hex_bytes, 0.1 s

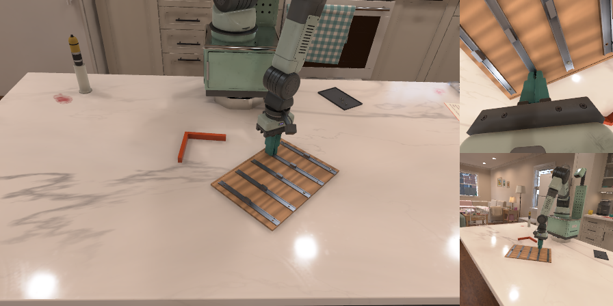R 150 623 800, 0 100 0, -88 0 -48, 4. Camera 649, 3 62 78, 100 -4 0

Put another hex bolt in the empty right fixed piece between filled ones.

7FE806809800800800C9B
